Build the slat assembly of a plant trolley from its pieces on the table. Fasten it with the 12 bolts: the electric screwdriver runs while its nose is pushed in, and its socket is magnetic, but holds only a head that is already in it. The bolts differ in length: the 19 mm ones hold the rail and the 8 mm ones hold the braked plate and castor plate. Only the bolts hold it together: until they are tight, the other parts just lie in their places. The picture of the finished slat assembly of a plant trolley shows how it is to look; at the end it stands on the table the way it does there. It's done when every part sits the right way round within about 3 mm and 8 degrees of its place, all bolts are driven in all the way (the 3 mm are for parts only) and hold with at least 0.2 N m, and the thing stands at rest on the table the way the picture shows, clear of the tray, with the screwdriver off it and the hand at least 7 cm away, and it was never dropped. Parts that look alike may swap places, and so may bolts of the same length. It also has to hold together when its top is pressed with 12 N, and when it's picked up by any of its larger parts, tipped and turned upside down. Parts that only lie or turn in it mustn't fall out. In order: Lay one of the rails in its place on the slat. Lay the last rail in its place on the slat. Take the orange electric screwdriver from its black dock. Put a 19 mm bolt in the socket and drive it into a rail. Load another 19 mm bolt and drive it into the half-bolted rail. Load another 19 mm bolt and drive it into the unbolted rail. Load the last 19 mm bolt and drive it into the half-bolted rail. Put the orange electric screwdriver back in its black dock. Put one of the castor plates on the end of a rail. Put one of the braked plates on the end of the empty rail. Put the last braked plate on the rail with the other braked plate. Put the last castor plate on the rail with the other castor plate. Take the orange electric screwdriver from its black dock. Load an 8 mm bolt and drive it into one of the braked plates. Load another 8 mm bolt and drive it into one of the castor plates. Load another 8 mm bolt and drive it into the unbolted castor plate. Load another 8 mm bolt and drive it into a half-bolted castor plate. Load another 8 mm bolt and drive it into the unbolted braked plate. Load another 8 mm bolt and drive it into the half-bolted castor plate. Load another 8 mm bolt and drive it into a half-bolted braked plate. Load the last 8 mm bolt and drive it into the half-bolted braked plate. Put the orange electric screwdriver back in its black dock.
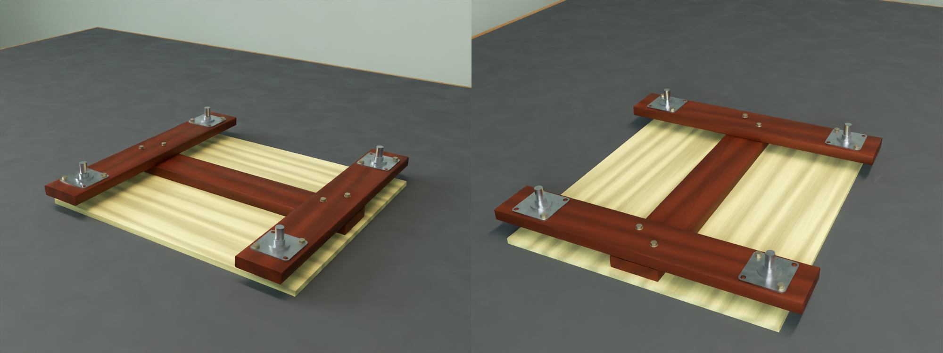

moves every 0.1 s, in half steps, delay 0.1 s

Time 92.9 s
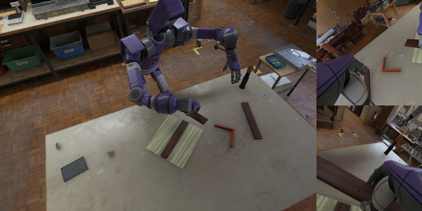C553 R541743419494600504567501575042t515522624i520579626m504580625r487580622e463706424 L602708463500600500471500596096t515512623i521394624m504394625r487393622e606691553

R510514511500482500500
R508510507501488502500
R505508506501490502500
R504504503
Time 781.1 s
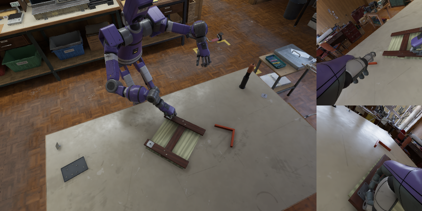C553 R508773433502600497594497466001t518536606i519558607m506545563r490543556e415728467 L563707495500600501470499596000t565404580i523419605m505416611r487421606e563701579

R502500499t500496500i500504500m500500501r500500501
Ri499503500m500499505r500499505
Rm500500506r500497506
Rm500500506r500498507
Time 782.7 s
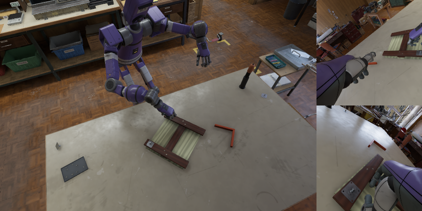C553 R505764426500600499594500466011t518529606i518565608m506544574r490540566e415723464 L563707495500600501470499596000t565404580i523419605m505416611r487421606e563701579

hold
hold
R500500500
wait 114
R498496501
R495488503
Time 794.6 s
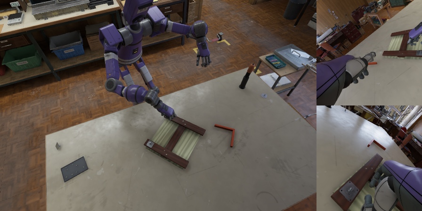C553 R505764425499600499594500465011t518529606i518565608m506544574r490540566e416723464 L563707495500600501470499596000t565404580i523419605m505416611r487421606e563701579

R484476504500504500500
R474464507500508500500
R456458514500512500500
R439452521500516500500
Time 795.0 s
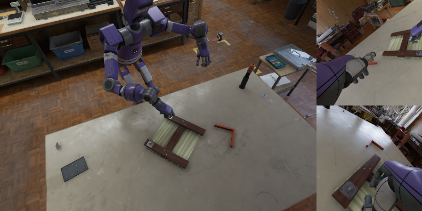C553 R503760426499600499593500464011t518529606i518565608m506544574r490540566e412722463 L563707495500600501470499596000t565404580i523419605m505416611r487421606e563701579

R431448523500516500500
R435444518503516501500e436474495
R444446514503514501500
R452454512503512501500
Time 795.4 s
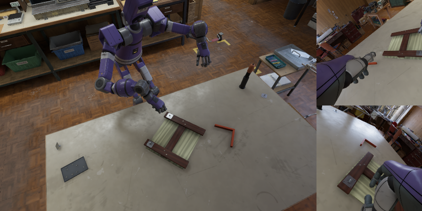C553 R490750430500600498589500454011t518529606i518565608m506544574r490540566e398719463 L563707495500600501470499596000t565404580i523419605m505416611r487421606e563701579

R461464512501510502500
R469470510500508500500
R480480508
R487488505
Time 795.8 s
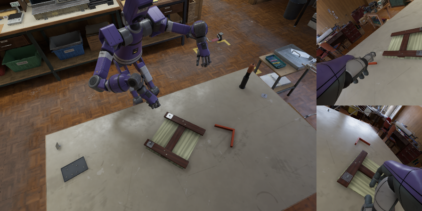C553 R480740433500600499584500445011t518529606i518565608m506544574r490540566e390715463 L563707495500600501470499596000t565404580i523419605m505416611r487421606e563701579

R492494502
hold
hold
hold
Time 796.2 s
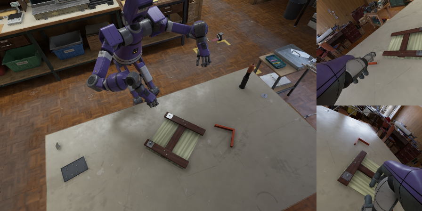C553 R478738433500600499584500445011t518529606i518565608m506544574r490540566e388714463 L563707495500600501470499596000t565404580i523419605m505416611r487421606e563701579

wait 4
B502499493
B506497481
R501500497 B511494466
B515491452
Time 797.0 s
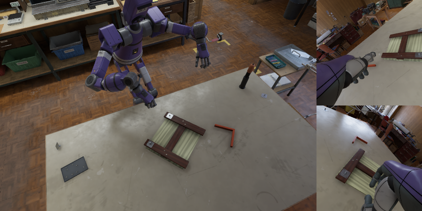C553 R473738431500600499582500442011t518529606i518565608m506544574r490540566e386714463 L560707490500600500474500597000t565404580i523419605m505416611r487421606e563701575

B519488441
B521487434
B522486427
B522486425
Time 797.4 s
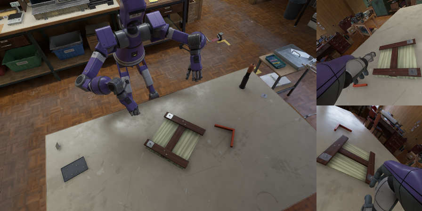C553 R447738416499600499570500428011t518529606i518565608m506544574r490540566e369714464 L543707459500600501492499600000t565404580i523419605m505416611r487421606e561701546

B522486428
B521487432
B518489441
B515491450
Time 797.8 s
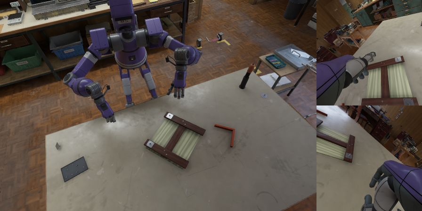C553 R417738408500600500555500417011t518529606i518565608m506544574r490540566e347714470 L520707431500600501510499599000t565404580i523419605m505416611r487421606e553701509

B511494464
B507496478
hold
hold
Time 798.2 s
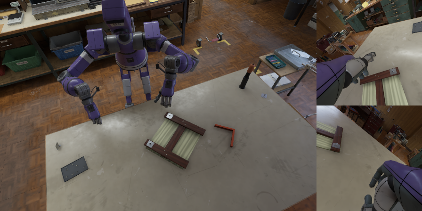C553 R398738405500600500545500411011t518529606i518565608m506544574r490540566e336714475 L503707416501600501522499598000t565404580i523419605m505416611r487421606e544701490

hold
hold
hold
hold
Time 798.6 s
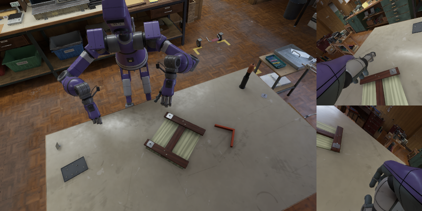C553 R399738405499600500545500411011t518529606i518565608m506544574r490540566e336714475 L503707417500600500522499598000t565404580i523419605m505416611r487421606e544701490

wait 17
Rt499499500i499501500
R490504498500502500500
R478508496500506500500t499498500i499502500
R460512492500512500500i500502500
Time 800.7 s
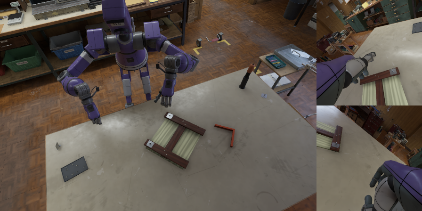C553 R397739405499600500544500410012t517528606i517566608m506544574r490540566e335714476 L503707417500600500522499598000t565404580i523419605m505416611r487421606e544701490

R443518490500520500500i500501500
R432522486500530500500
R428526484500536500500
R425528483500538500500
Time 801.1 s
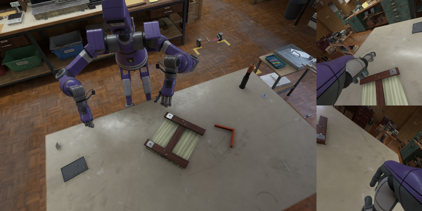C553 R385742402500600500528500404014t517527606i517568608m506544574r490540566e331713480 L503707417500600500522499598000t565404580i523419605m505416611r487421606e544701490

R421528483500538500500
R419528484500538500500
R417528485500540500500
R417526485499538503500
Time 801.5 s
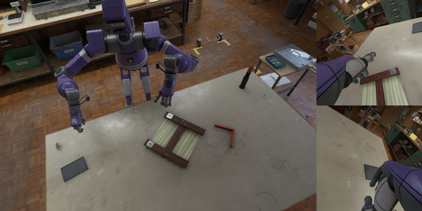C553 R368749399500600500500500400014t517527606i517568608m506544574r490540566e327713485 L503707417500600500522499598000t565404580i523419605m505416611r487421606e544701490

R418524486499538503500
R418526486500538500500e493494508
R418524486500538500500
R417520485500538500500
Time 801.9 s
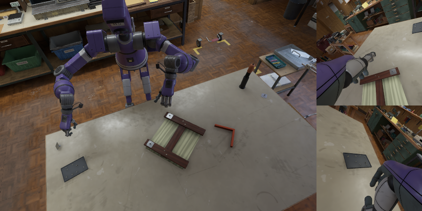C553 R350754396500600500472500404014t517527606i517568608m506544574r490540566e326713488 L503707417500600500522500598000t565404580i523419605m505416611r487421606e544701490

R416520483500540500500
R416514483498540501500
R416510486499538503500
R418508486501536502500
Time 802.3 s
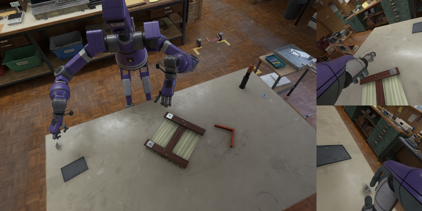C553 R334757393500600500448500415014t517527606i517568608m506544574r490540566e326714487 L503707417500600500522499598000t565404580i523419605m505416611r487421606e544701490

R422510485500534500500
R431520484498530501500
R441530486499522503500
R451534489501516502500
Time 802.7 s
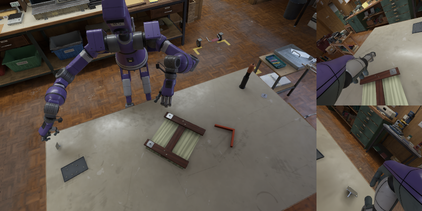C553 R316761390500600500427500432014t517527606i517568608m506544574r490540566e330714483 L503707417500600500522499598000t565404580i523419605m505416611r487421606e544701490

R467532493500508500500
R480526497498504501500
R488518499
hold
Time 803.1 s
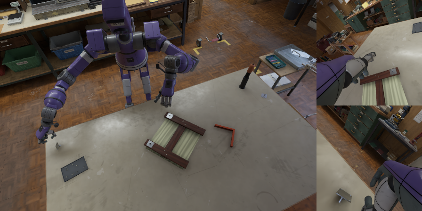C553 R309767388500600500423500436014t517527606i517568608m506544574r490540566e333716480 L503707417500600500522499598000t565404580i523419605m505416611r487421606e544701490

hold
hold
R500500500
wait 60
R507504496
R517508493
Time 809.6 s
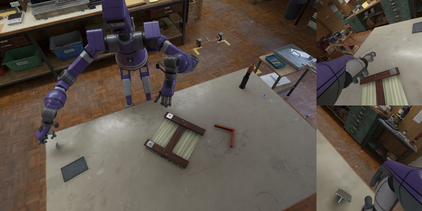C553 R309768388500600500423500436014t517527606i517568608m506544574r490540566e333716480 L503707417500600500522499598000t565404580i523419605m505416611r487421606e544701490

R530514489501502502500
R543518482
R544522481
R537520485
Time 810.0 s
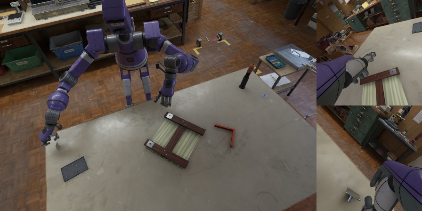C553 R315770386499600500422500437014t517527606i517568608m506544574r490540566e336718477 L503707417500600500522499598000t565404580i523419605m505416611r487421606e544701490

R521520489
R507522492
R497520495
R496518497
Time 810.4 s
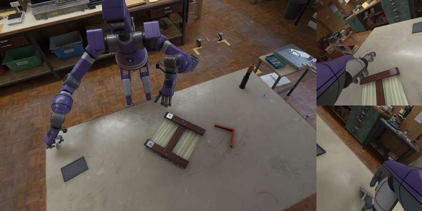C553 R320775383499600500422500437014t517527606i517568608m506544574r490540566e341720474 L503707417500600500522499598000t565404580i523419605m505416611r487421606e544701490

R495516498
R497514499t500501500i500499500
R496504497t500502500i500498499
R494494497t501504499i501496498m500500497r500500497
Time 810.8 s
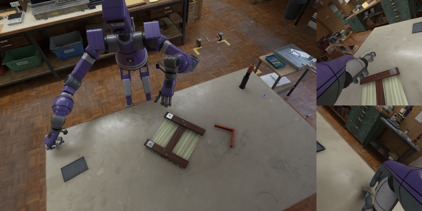C553 R319778383499600500422500437014t517527606i517567608m506544574r490540566e342721474 L503707417500600500522499598000t565404580i523419605m505416611r487421606e544701490

R491488496t501506498i501494497
R489488497i501495499m500500497r500500497
R487490498t500504499m500500497r500500497
R483492498i500498500m500500497r500500497
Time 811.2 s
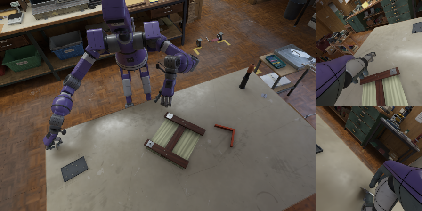C553 R317777382499600500422500437006t518532604i518562605m506544571r490540563e342720473 L503707417500600500522499598000t565404580i523419605m505416611r487421606e544701490

R481496499t500503500i500497500m500500497r500500497
R481498499i500497500m500500497r500500497
R483500498t500503500i500496500m500500497
R485504497t501504499i501496499r500501498
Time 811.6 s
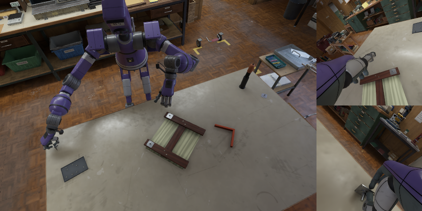C553 R314776382499600501422500437001t518535604i519559606m506544567r490540559e342719472 L503707417500600500522499598000t565404580i523419605m505416611r487421606e544701490

R492510497t500502500i500499500m500499500r500501500
R499514498t500498501i500502501m500501503r500500504
R503518501t499491501i498510502m500500504r500498506
R503522501t500491503i499504502m500500504r500499506
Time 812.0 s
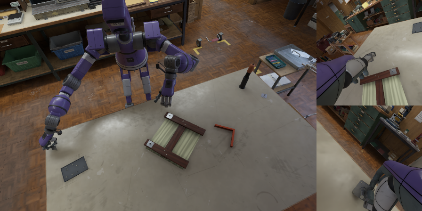C553 R311777381499600500422500437000t518539603i519557606m507543566r490541559e343718471 L503707417500600500522499598000t565404580i523419605m505416611r487421606e544701490

R500520500t500491503i499507501m500500506r500500505
R499516498t500496502i500502501
R496510497t499493501i499508500m500500502
R494502497t500496500i500502500m500500501
